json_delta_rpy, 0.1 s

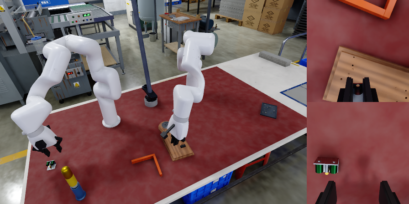R 264 -672 114, 1 13 -99, 10 99 13, 53. L 497 -73 115, -2 -17 -98, -97 -22 6, 11. Camera 1057 -404 858, -74 30 -60, 41 91 -6

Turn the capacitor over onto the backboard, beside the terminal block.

{"right": {"position": {"x": -3.9, "y": -13.6, "z": -4.8}, "rotation": {"roll": -1.8, "pitch": 0.2, "yaw": -2.4}}, "left": {"position": {"x": 2.8, "y": -1.0, "z": -9.0}, "rotation": {"roll": 2.3, "pitch": -0.5, "yaw": -5.8}, "grip": 0.00}}
